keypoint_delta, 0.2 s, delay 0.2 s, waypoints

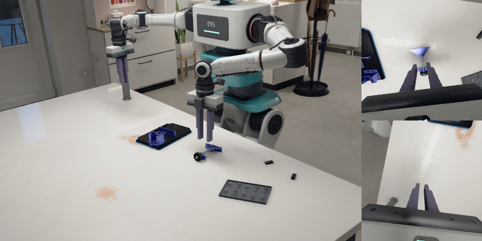R -303 525 1805, 0 100 0, -66 0 -75, 15. L 51 626 1334, -4 100 -4, 79 0 -62, 30. Base. Camera 703, -2 38 92, 100 6 0

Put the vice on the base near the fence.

R499500500505500503499500497 L501533499501500501501500501 B500500500
